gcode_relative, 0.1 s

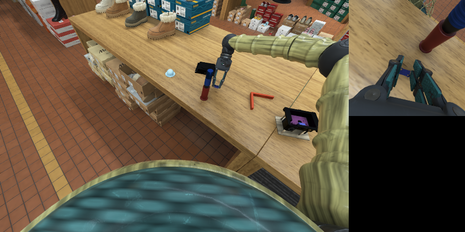R 821 -222 51, -46 16 -87, 32 95 0, 27. Base. Camera 124 3 654, 59 3 -81, 6 -100 0

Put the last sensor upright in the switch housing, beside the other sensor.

G91 G1 X0.5 Y-0.3 Z19.6 A0.0 B0.0 C0.0 S15.7
